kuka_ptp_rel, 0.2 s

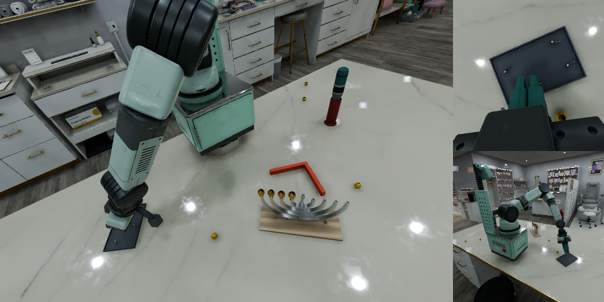R joints 18 65 -39 115 38 10 56, 195 -427 812, -32 -37 -87, -76 65 0, 6. Camera 637 -253 1330, -67 29 -68, 51 84 -15

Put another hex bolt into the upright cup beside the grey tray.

PTP_REL {A1 9.61, A2 -5.67, A3 6.33, A4 0.23, A5 3.68, A6 3.86, A7 -6.87}
GRIP(3.6)
